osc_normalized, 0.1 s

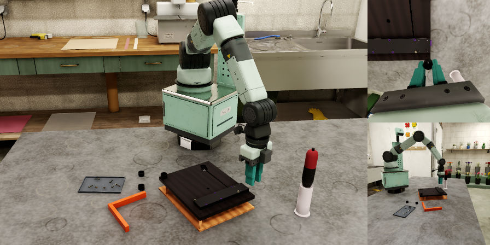R 281 419 110, -1 -1 -100, -99 17 1, 21. Camera 1142 840 712, -71 -58 -40, -63 78 0

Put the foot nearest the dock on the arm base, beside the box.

[0.004, 0.002, -0.056, 0.000, 0.000, 0.000, 1.00]
